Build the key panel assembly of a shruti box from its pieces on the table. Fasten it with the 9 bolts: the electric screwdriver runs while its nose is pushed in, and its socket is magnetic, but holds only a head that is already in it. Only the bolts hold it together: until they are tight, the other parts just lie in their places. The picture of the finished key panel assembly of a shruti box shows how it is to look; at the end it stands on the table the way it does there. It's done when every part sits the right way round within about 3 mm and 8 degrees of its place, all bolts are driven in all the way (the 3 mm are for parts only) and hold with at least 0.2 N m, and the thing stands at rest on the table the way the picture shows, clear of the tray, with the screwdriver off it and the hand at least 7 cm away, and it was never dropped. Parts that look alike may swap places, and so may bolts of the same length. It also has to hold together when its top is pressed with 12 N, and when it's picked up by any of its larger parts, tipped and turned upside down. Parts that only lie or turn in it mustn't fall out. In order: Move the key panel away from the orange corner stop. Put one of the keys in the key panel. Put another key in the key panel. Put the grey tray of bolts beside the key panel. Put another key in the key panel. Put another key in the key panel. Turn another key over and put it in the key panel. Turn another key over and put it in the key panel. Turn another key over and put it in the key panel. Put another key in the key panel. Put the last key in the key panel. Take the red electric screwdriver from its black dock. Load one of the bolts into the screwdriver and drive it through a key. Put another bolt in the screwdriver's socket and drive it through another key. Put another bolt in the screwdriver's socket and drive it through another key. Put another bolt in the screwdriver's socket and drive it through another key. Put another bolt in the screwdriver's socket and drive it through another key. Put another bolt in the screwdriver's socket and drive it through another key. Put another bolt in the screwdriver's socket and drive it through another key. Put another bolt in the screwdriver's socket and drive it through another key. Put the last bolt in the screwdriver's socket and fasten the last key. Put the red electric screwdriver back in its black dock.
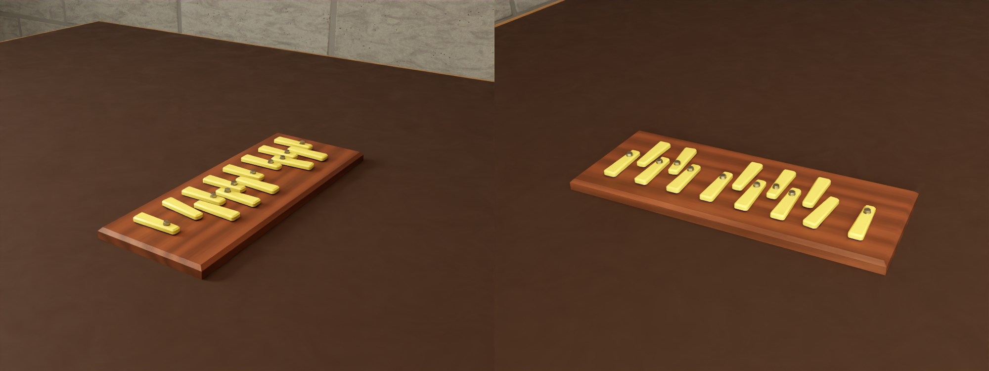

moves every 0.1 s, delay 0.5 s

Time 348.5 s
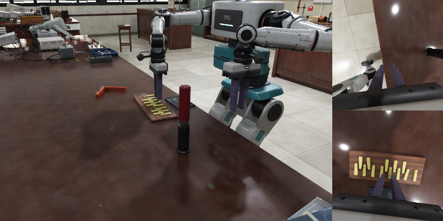C524 R491612539500600500466500594023e495527613 L566595468500600500410500456027e640532456

R515477511500468500500 L479462487492528500500e476492498
R515477510501468500503 L477462487492528501508e480484498
R515478509501469500500 L475464486492528502500e485480499
R516479509501469499500e500491508 L474468486493526502504e486482500
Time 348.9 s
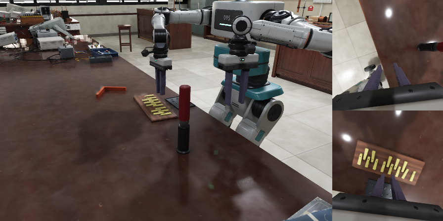C524 R495606542499600499444500583023e494524616 L562587465501600495403500476044e633533454

R515477509500469499500 L473474486494521502500e486483500
R515478510501469499503 L472480485496514502500e483487501
R515475509500468500495e501491506 L469485484498506501500
R516478509500469500500 L469493484e476488504
